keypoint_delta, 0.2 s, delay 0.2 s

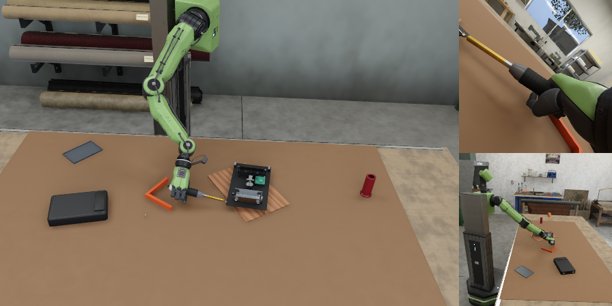R -147 1187 1238, -17 95 -28, -2 -28 -96, 0, tips 35 64 103, 20 38 67, 5 37 67, -10 35 60. Base. Camera 1953, 3 60 80, 100 -4 0

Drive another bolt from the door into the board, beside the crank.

R505500499t499501500i500507490m501509492r500509493 B500500500
